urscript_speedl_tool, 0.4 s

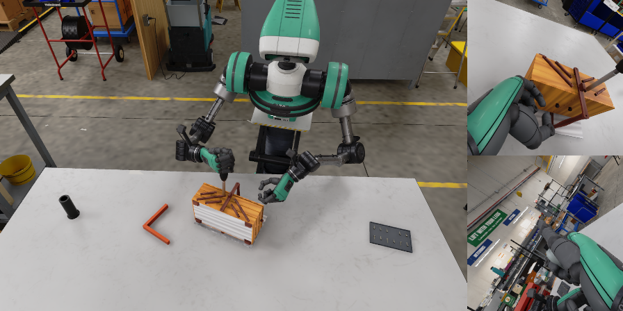R 14 695 753, 97 -17 17, 16 -8 -98, 0, tips 67 95 79, 21 35 73, 5 31 64, -11 30 62, -28 42 72. L 84 915 761, -82 51 26, 15 -24 96, 4, tips 18 -33 107, 18 -61 107, 6 -43 74, -10 -40 66, -21 -39 60. Base. Camera 1053, -1 69 73, 100 1 0

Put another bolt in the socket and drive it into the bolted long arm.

speedl(in_tool([0.000, 0.000, 0.000, 0.00, 0.00, 0.00]), a=5) # right
rq_move(255) # right
set_thumb([0.000, 0.000, 0.000]) # right
set_index([0.000, 0.000, 0.000]) # right
set_middle([0.000, 0.000, 0.000]) # right
set_ring([0.000, 0.000, 0.000]) # right
set_little([0.000, 0.000, 0.000]) # right
speedl(in_tool([0.000, 0.000, 0.000, 0.00, 0.00, 0.00]), a=5) # left
rq_move(244) # left
set_thumb([0.000, 0.000, 0.000]) # left
set_index([0.000, 0.000, 0.000]) # left
set_middle([0.000, 0.000, 0.000]) # left
set_ring([0.000, 0.000, 0.000]) # left
set_little([0.000, 0.000, 0.000]) # left
set_base([0.000, 0.000, 0.000])
